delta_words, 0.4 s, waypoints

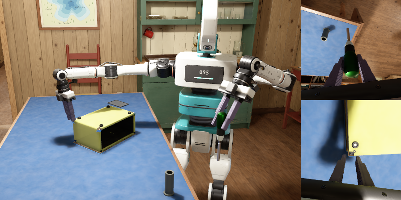R -438 668 1604, 16 99 4, 70 -8 -71, 28. L 267 464 1065, -44 84 -32, 59 0 -81, 38. Base. Camera 829, 0 33 95, 100 -1 0

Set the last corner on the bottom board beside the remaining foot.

R left 10 up 3 near 9 tipaway 1 cw 24 tipleft 7 L up 1 away 1 tipaway 0 close 37 B500500500
